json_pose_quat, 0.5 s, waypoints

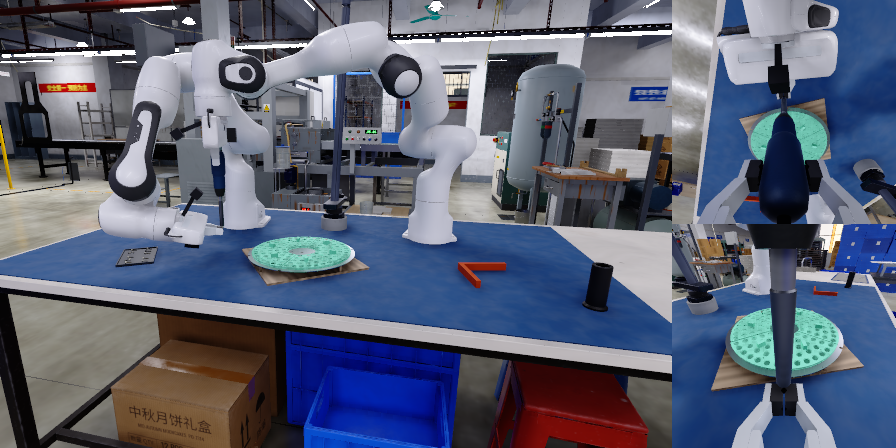R 494 -209 104, -46 87 -17, 88 47 0, 2. L 489 -202 294, 0 1 -100, -92 -39 0, 36. Camera 1406 326 380, -95 -21 -24, -22 97 1
{"right": {"position": [0.494, -0.209, 0.104], "rotation": [0.552, -0.394, -0.656, -0.332], "gripper": 0.002}, "left": {"position": [0.489, -0.202, 0.294], "rotation": [0.003, -0.833, 0.553, 0.004], "gripper": 0.036}}

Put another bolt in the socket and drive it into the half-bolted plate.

{"right": {"position": [0.493, -0.209, 0.105], "rotation": [0.552, -0.394, -0.655, -0.332], "gripper": 0.014}, "left": {"position": [0.489, -0.202, 0.293], "rotation": [0.004, -0.834, 0.551, 0.003], "gripper": 0.027}}
